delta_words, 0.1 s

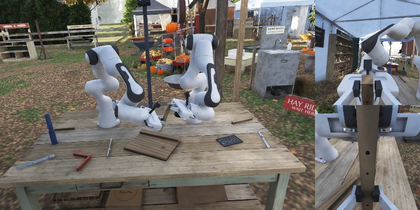R 0 566 1130, 89 38 24, 23 8 -97, 18. L 54 477 1136, -89 -38 -25, -24 -8 97, 25. Camera 798, -2 38 93, 100 5 0

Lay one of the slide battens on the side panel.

R right 0 tipaway 0 close 18 L right 0 tipaway 0 open 12
